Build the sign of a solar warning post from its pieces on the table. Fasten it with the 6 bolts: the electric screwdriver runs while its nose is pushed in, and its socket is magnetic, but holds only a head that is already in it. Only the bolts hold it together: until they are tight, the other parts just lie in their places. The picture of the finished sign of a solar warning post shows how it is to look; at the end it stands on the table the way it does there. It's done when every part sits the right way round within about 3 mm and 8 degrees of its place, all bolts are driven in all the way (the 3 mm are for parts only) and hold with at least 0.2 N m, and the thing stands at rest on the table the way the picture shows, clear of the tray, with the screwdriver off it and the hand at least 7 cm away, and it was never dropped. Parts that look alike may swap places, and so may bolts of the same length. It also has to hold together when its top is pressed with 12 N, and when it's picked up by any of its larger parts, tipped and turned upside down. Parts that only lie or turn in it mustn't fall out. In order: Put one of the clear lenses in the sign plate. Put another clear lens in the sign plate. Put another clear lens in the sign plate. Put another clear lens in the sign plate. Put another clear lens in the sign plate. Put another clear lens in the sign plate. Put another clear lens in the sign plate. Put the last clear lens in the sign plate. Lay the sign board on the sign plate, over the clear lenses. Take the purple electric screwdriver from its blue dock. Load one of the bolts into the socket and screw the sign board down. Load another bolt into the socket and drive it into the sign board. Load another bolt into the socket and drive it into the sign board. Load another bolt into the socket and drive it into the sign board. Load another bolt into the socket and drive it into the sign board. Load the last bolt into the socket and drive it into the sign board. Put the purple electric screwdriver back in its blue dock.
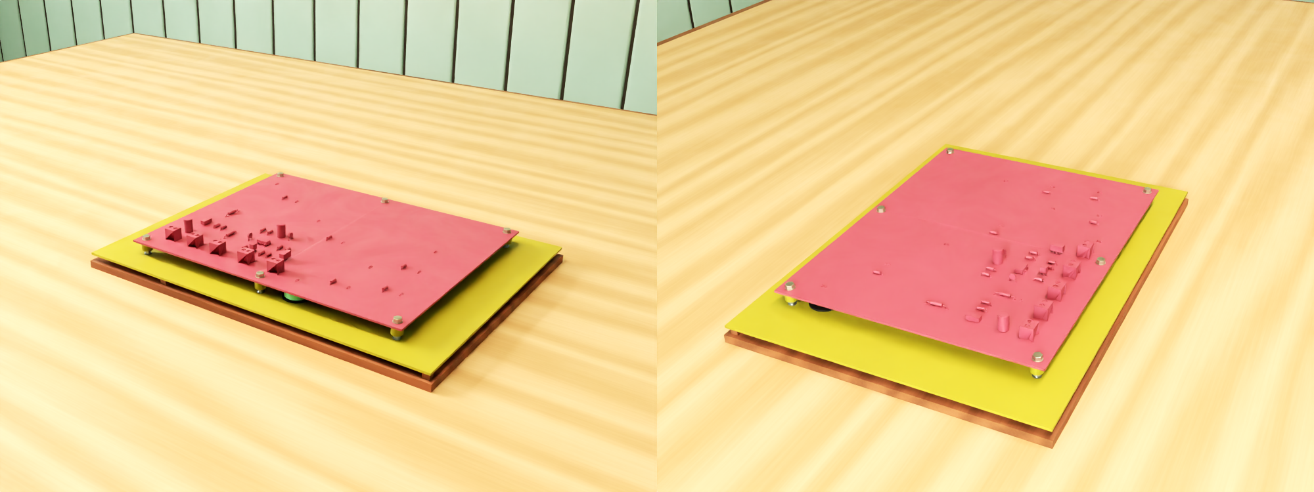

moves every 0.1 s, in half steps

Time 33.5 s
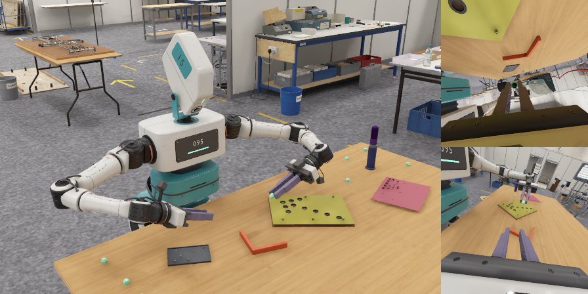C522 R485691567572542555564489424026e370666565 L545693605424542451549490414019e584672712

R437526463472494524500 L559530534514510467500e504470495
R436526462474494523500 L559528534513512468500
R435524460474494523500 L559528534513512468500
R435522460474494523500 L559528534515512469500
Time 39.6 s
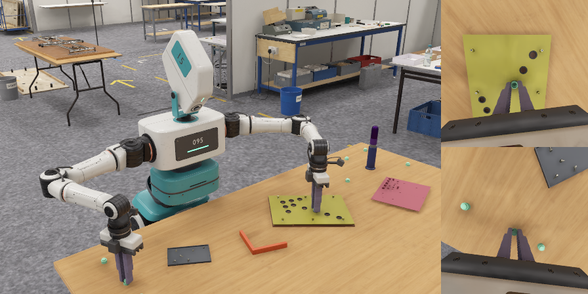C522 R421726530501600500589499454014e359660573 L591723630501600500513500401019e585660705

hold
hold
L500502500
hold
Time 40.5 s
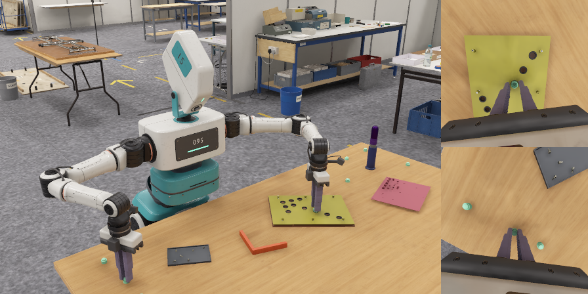C522 R421723529501600500589499454014e359660573 L591721630501600500513500401026e585660704

R541458526513506486500 L468458483489494517500
R561462538518508479500 L458462477484490525500
R569470545521508475500 L452470474481490528500
R572474545523510474500 L449478473481490528500
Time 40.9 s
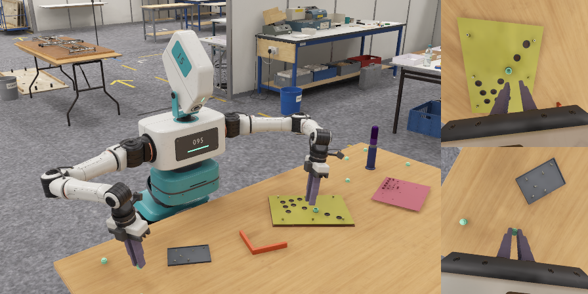C522 R433715537515598512585493449014e361660571 L582713625485598488520491402026e585659707

R572476545524510473500 L450478475482488530500
R572474545524508473500 L450478475482490530500
R572474545523508474500 L449478473482490530500
R571474544523508476500 L450476475483490532505
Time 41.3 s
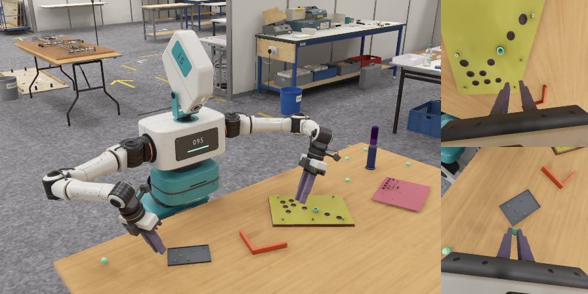C522 R449709547535590527580487441014e363661570 L571708619465590473531484406026e585662710

R573474543525508475500 L452476474483490532500e498506517
R572474541525508475500 L451476472485492531500
R569474540525508475500 L449474473485492531500
R569472540526508477500 L450472475484492534504
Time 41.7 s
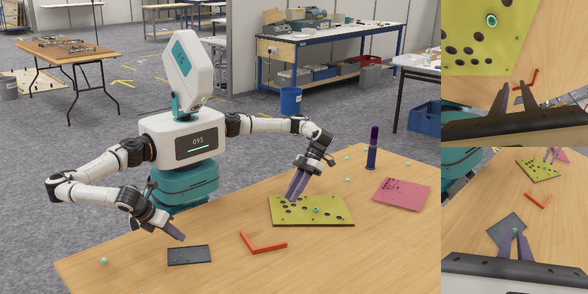C522 R465703557552575540573485433014e366662568 L559702613448575460542482411031e584664713

R568472543526506477500 L453470475486492533500
R570472542526506477500e511506492 L453470475486492533500
R569468540526506477500 L455470474486494533500
R568466538526506477500 L455472474487494534500
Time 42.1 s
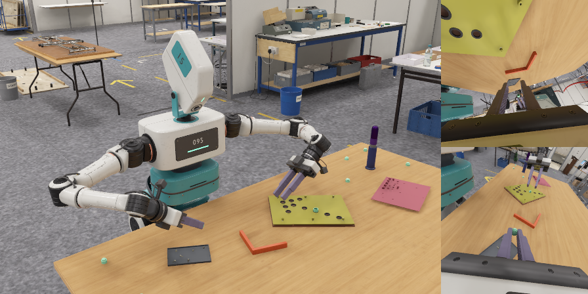C522 R481696566566556551567487427014e370664565 L549695607434555450551484415035e584668715

R567468541528506476500 L452470474487494534500
R570468542528504476500 L453472475487496534504e496518502
R570468542527504479500 L455472476487496534500
R567470541527504479500 L456472478487496534500
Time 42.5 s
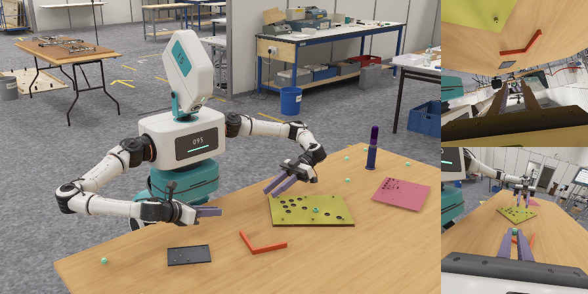C522 R497689575575532558563492423014e376669563 L538689602424531443558490419035e583672715

R566470542529504478500 L456470478487498534500
R563470541527502479500 L455470474487498532504
R561470538525502480500 L450472470489498531497
R555476534521502484500 L450478470493500524500
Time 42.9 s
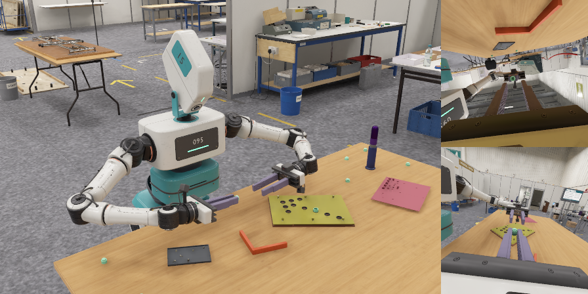C522 R511682585579507561561499421014e384679561 L528682596421506440560498420039e581680712

R542488527511502492500 L454488470495500512500
R526496518504502495500 L461494473497500504507
R511498508 L468500479
L478502485
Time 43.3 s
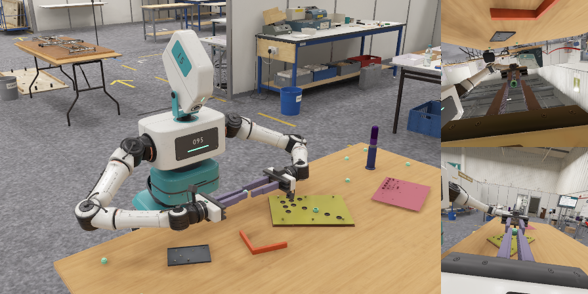C522 R517681589580500560560500420014e389683560 L519680590420500440560500420036e580685705

L492500493500498500500
hold
hold
hold
L500500500500500500464
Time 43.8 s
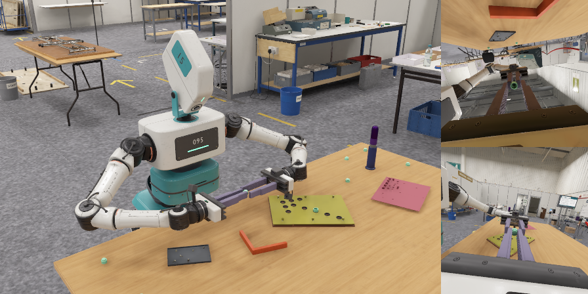C522 R517681589580500560560500420014e389683560 L518680589421500439561500421036e580685705

hold
hold
hold
R499500503500498500500
hold
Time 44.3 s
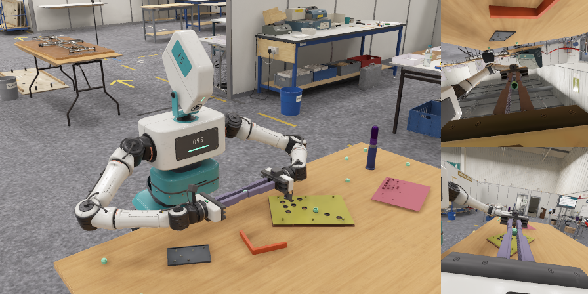C522 R517681589580500560560500420014e389683560 L518680589421500439561500421019e580685705

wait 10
R499500503500498500514
R499500503500498500512
hold
hold
hold
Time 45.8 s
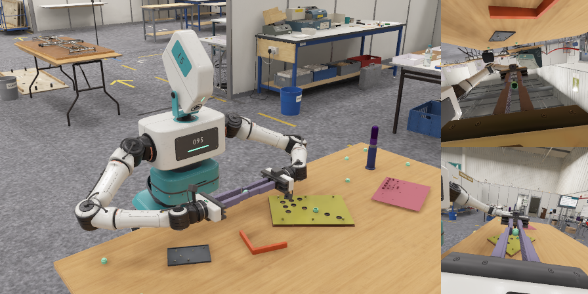C522 R517681589579500561561500421027e389683560 L518680589421500439561500421019e580685705

R501500497
R494500494 L505500504
R480502484e482486501 L518502513
R462506475496500505500 L534506525503502494500e506480524
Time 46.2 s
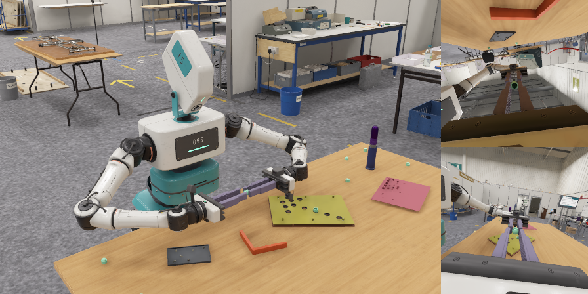C522 R515681587579500561561500421026e388681560 L520681590421500439561500421019e580685706

R440516473486500512500 L544516535507504483500
R426524476477500517500 L547526541510506472500
R420528482472498520500 L546532539513508468500
R416528484473496521500 L548534538513508468500
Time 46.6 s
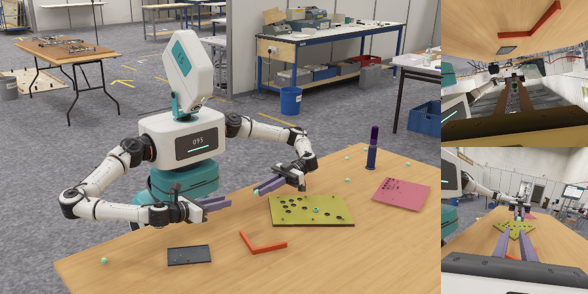C522 R500685582578518559561495421026e375672563 L530686599420519443557495418019e582676712

R414528483473496521500 L548532538513508468500
R413526481471496522500 L548532538514510467500
R413524478471496522500 L552532538514510467500
R415524477474494523500 L555532539513510468500
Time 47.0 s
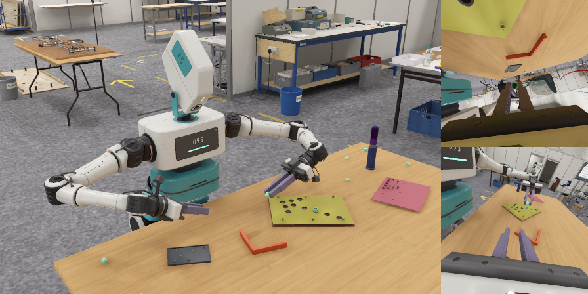C522 R480691578572543554564488424026e362663571 L541693607424543451549490414019e583670715

R416524479474494523500 L551530541513510468500
R415524477474494523500 L549528540513512470500e504474498
R413522478474492523500 L549528540513512470500
R413522478474492523500 L553530540515512469500
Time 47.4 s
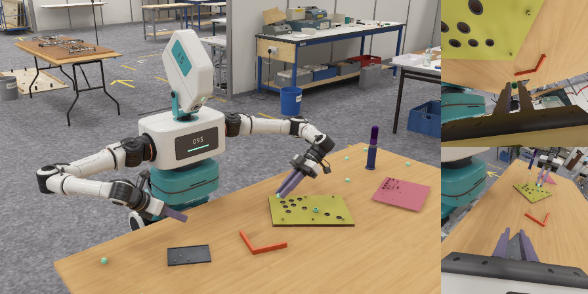C522 R461696573560565546570485430026e355658578 L553700616433564463539488409019e584665715

R413522478474492523500 L556530540515512469500
R413522478475492525500e477492528 L555528539515512469500
R413522477475492525500 L554526537516514471500
R412522475477492524500 L554526537514514472500
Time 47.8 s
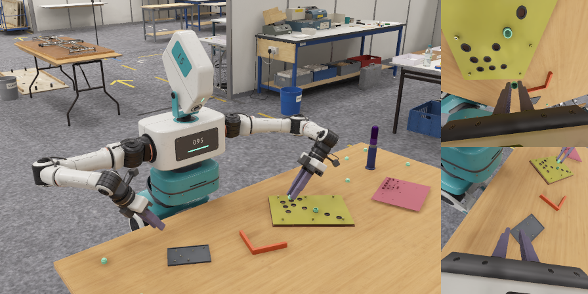C522 R441701567545583534576485437026e349655585 L565706625447582477528491404019e584663713

R410522476477490524500 L553526540514514472500e502484495
R408522477477490526500 L554530541516514471500
R407520475477492526500 L550534539515514474500
R410518476477492526500e482494535 L542538532514512479500
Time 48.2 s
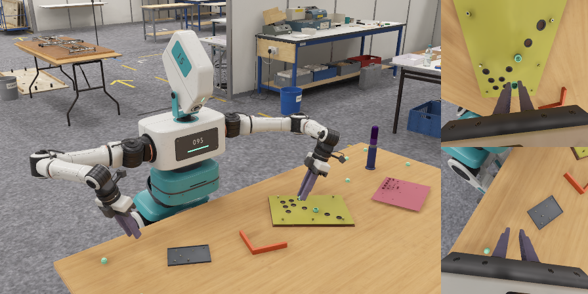C522 R421706562527594520582489444026e344651594 L577713634464593492516497401019e585661712

R410518476478490527500 L526538518507506487500
R412522475478490527500 L510534506503502494500
R415524477479490525500
R430528483482492521500 L499504498
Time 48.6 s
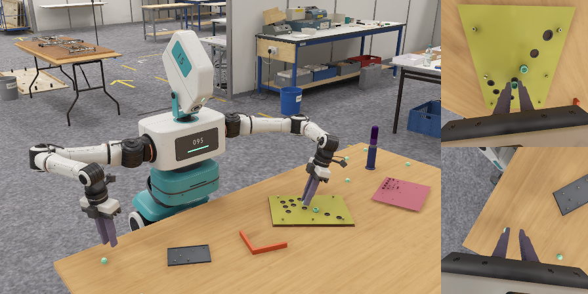C522 R401711557507600505588497452026e340649602 L580719637469595497513501401019e585662712

R459532490489496513500
R482528496
R495516498499500503500 L500500500
hold
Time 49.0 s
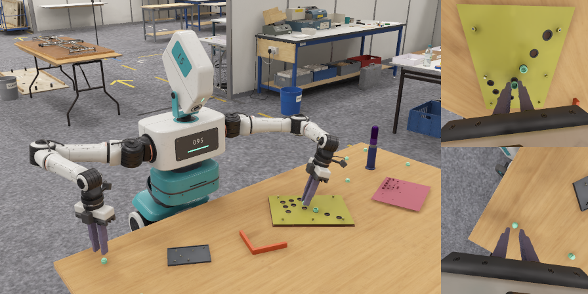C522 R395716555500600500589500453026e339647606 L580719636470595496513500401019e585662712

hold
hold
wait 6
R501504502500500500491 L500504500
R503516505 L499514498
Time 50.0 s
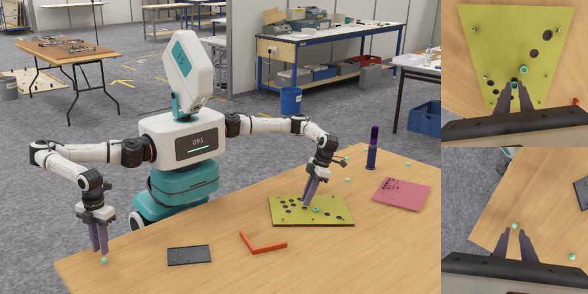C522 R395716555500600500589500453026e339647605 L580720636469595496513500401019e585662712

R504528507 L497518499
R505534504 L498514501
R505534504 L500510500
R502528504 L502508499
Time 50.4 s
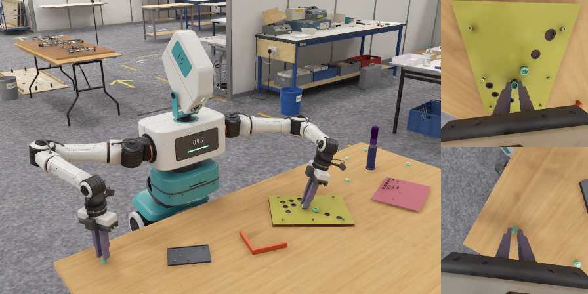C522 R396723557500600500588500453017e339647605 L580723636469595496513500401019e585663712

R501518502 L504504500
R500508500 L507506501
R500502500
L504504500500500496500
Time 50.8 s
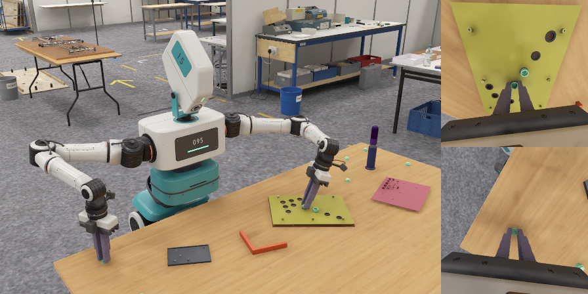C522 R396726557500600500589500453017e339646605 L581723636469595496513500401019e585664712

R500500500500500500483 L504506500501500488500
L504506500503500476500
L504506498504500469500
L504506498504498469500
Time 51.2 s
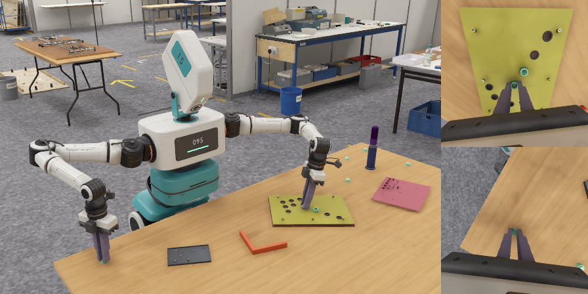C522 R396726557500600500588500453014e339646605 L581724636484599498512500401019e585663712

L502506499505498470500
L502506499503500476500
L502504499501500486500
L502504499
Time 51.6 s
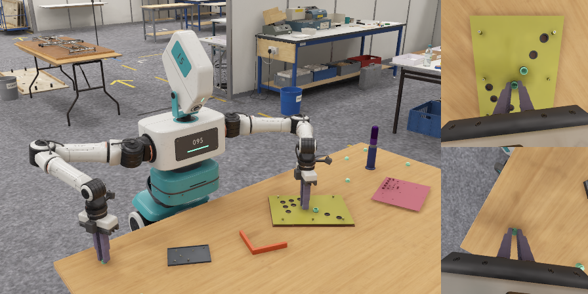C522 R396726557500600500589500453014e339646605 L580724636502600500513500401019e585662711

L502506499500500500500
hold
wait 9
L502506499500500500515
L502506499500500500508
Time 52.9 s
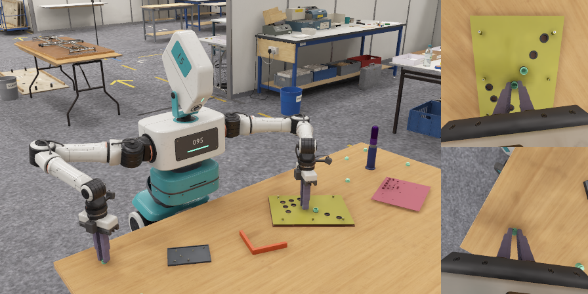C522 R396726557500600500589500453014e339646605 L580724636501600500513500401019e585662711

hold
hold
hold
hold
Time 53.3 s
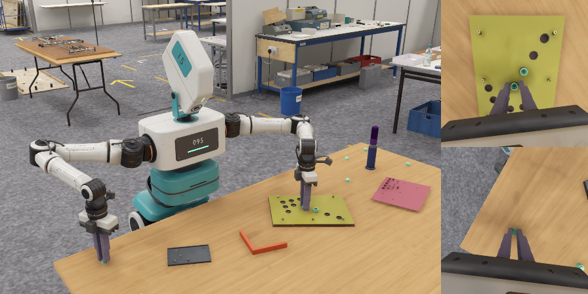C522 R396726557500600500588500453014e339646605 L581725636501600501513500401027e585662711

R500494500 L497490499
R503476501 L500472500
R518460504504502495500e500512496 L494458494496498505500
R550458512511504487500 L478456485490494515500e499484507
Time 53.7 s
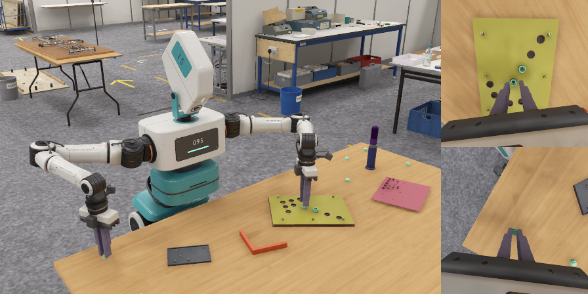C522 R399720558503600502588498452014e339647605 L579718635498600498514498401027e585661711

R574462519516506480500e511518462 L465464473485490524500
R587470523521508475500 L459474470481490528500
R590476524523510474500 L456480469481490528500
R590476524523510474500 L458478468481488528500
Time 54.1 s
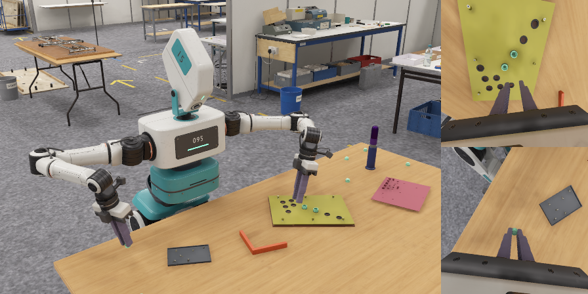C522 R419713563521596517584491446014e342651596 L570712628479596484523489403027e584660713

R590476524523510474500e518518465 L458478468482488530500
R589472522524508473500 L458476468482490530500e497508515
R588470521524508473500e521516464 L458474468482490530504
R587470522525508475500 L459472470483490532500e499504514
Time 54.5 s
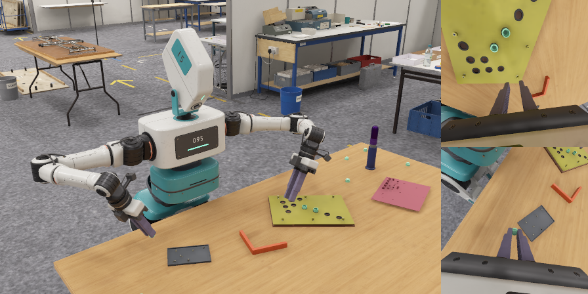C522 R439707568541586532578486438014e347654587 L560707621459586469535483408027e584662716

R587470522525508475500 L459474470483492532500
R588470521525508475500 L460470467483492532500
R589474522525508475500 L459474470486492533504
R593474521525508475500 L461474469486492533500
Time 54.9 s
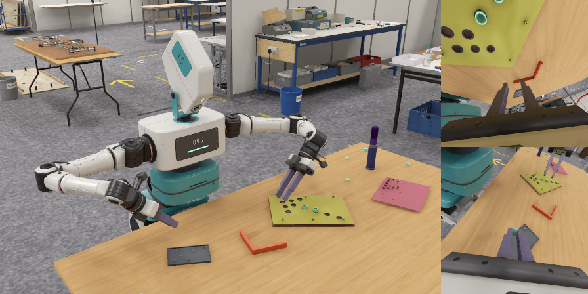C522 R459700573557569545571485431014e353658579 L551700614443569456545482412035e584664718

R592472523526508477500 L461472469486492533500
R588470525526506477500 L463472470486492533500
R585468523526506477500 L462470471486494533500
R584470521526506477500 L462468471487496534500
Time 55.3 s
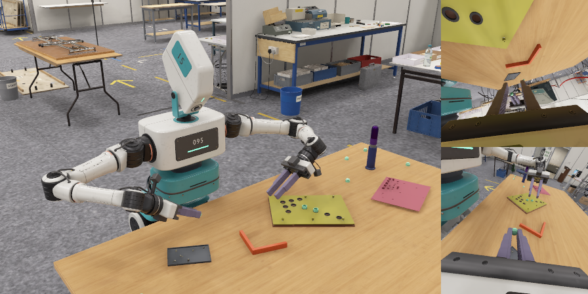C522 R479694578569548554566489426014e361662571 L543694607430548447553486417035e583668718

R586470520526506477500 L462468471487496534504
R585470518527504479500 L462468471487496534500
R585470518527504479500 L461468473487496534500
R585472518526504477500 L463470474487496534497
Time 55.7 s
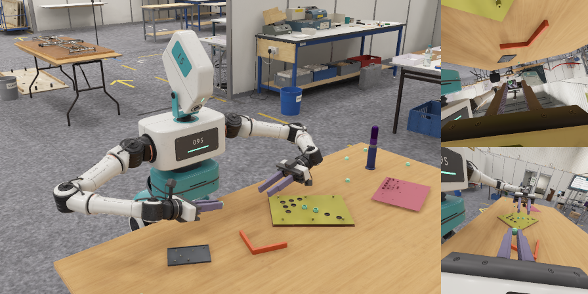C522 R498687582577523560562494422014e372668564 L534687601422523441559493419039e582674716

R585472518527504479500 L461472473488498533500
R582474517527502479500 L456474469489498531500e494532476
R571478519522502481500 L455478467491498525500
R552486520512502489500 L456488469494500514500
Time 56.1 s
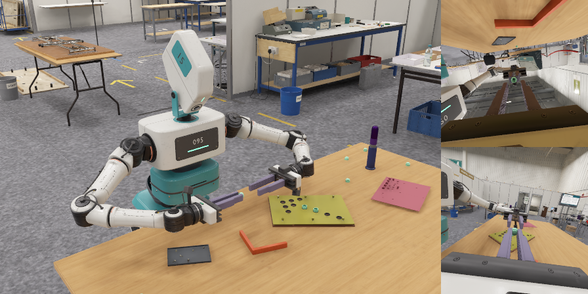C522 R515682587579501561561500421014e386679560 L525681594420502440560500420036e581681711

R532494517505502497500 L463494472497500506500
R514498509 L469498476
R504500503 L476500481
L488500491
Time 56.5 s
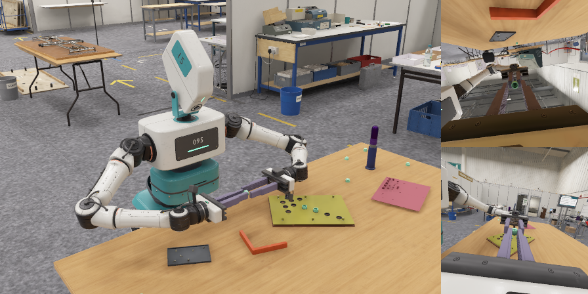C522 R518681588580500561561500420014e390681559 L518681589420500440560500420036e580684705

hold
hold
L500500500500500500464
hold
hold
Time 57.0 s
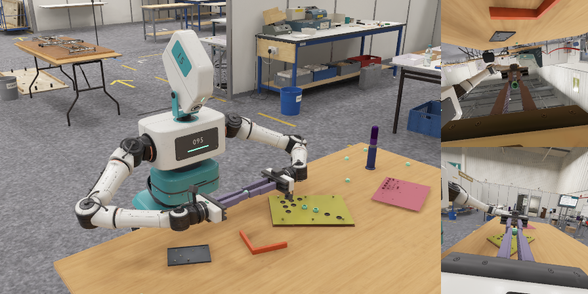C522 R518681588579500561561500421014e390680559 L518681589421500439561500421019e580685705

hold
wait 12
R500500500500500500514
R500500500500500500512
hold
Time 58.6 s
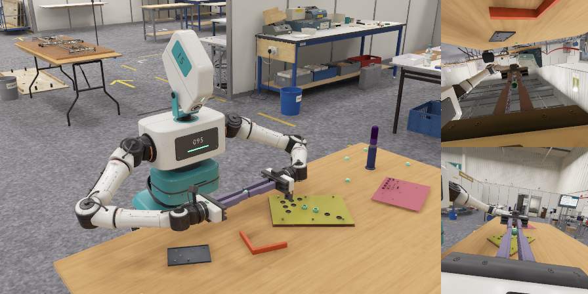C522 R518681588579500561561500421026e390680559 L518681589420500439561500420019e580684705

R500500500
R496500497 L504500503
R484500488 L517502514
R468504474496500502500 L528506523502500495500
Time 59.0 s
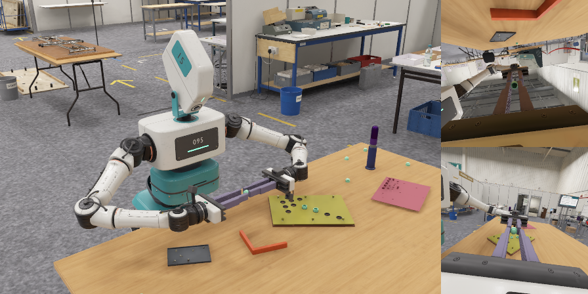C522 R516681587579500561561500421026e389680560 L520681591420500440560500420019e580684706

R456512460487500509500 L536514528507504483500
R449520452479500516500 L535524531511506474500
R448524449475498520500 L533532532512506471500
R447526447473496521500 L533534532513508468500
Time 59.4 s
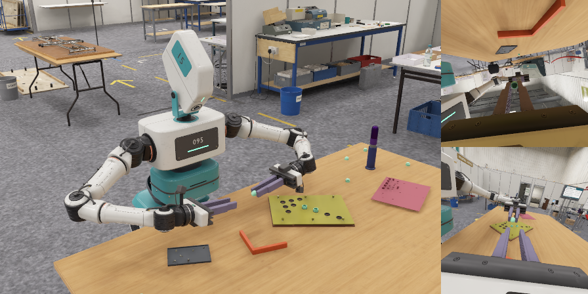C522 R505685577578517560561496421026e381673561 L527686598420517443557495418019e582677711

R444526446471496522500 L534532534513508468500
R442526447471498522500 L534530534513508468500
R442524447473496521500 L536528533513510468500e505466502
R444524446473496521500 L537528530513510468500
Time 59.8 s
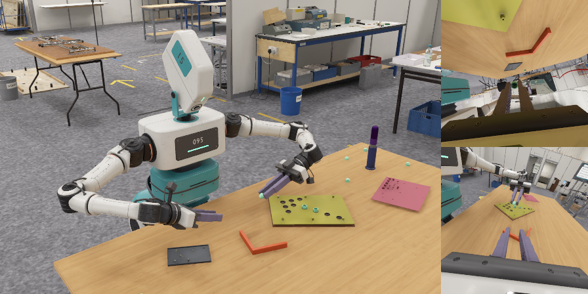C522 R492691565572542555564489424026e377667562 L535693605424542451550489414019e584670713

R444524446473496521500 L538528532514510467500
R442524447474494523500 L537528535515512469500
R442524447474494523500 L536528533513512470500
R443524449474494523500 L536528533513512470500
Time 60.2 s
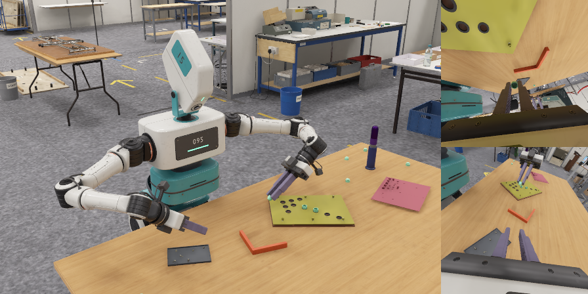C522 R479696553561564547569486429026e376663562 L544699612433564462540488409019e584666713

R442522447474492523500 L537528535515512469500
R441522445474492523500 L538528532515512469500
R442524443475492525500 L538530532514514472500
R442524443475492525500 L537528535514514472500
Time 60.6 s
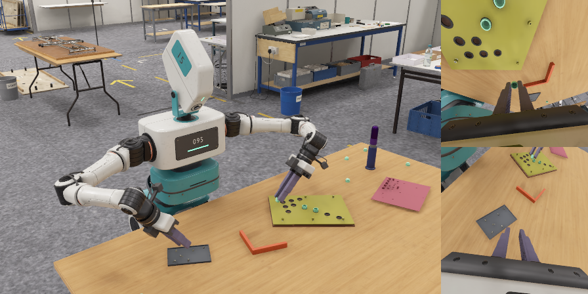C522 R466701540546582535576485436026e376660561 L552706620446581476528490405019e585663710

R444522442475492525500e507482496 L539526534516514471500
R444520442475492525500 L539528534516514471500
R442520443475492525500 L538532532515514474500
R438522445477490526500 L531538529513512477500
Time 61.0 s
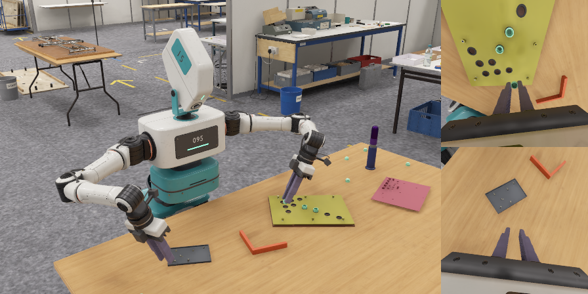C522 R453706527527594521582489444026e378657560 L561712628463593491516497401019e585660708

R438520443477490526500 L517538516509506486500
R440520444477492526500 L504538507503502494500
R443522444477492526500 L501524502
R448524450481492524500 L500506500500500500500
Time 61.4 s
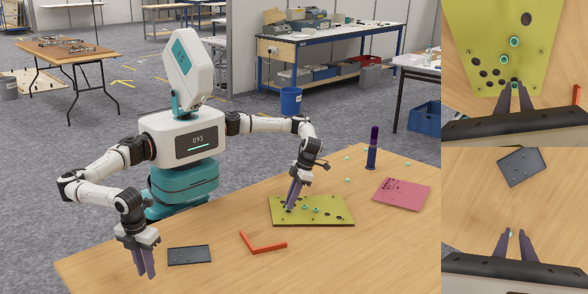C522 R439711515507600506587497451026e379657560 L563720630470595496513500401019e585661708

R468530470487494514500
R486532487494498506500
R495520496
hold
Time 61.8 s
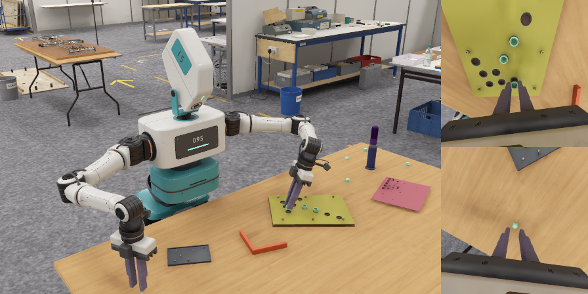C522 R435716510501600500588500453026e379658560 L563720630469595496513500401019e585661707

R501500502
hold
hold
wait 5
R501506502500500500492 L500504500
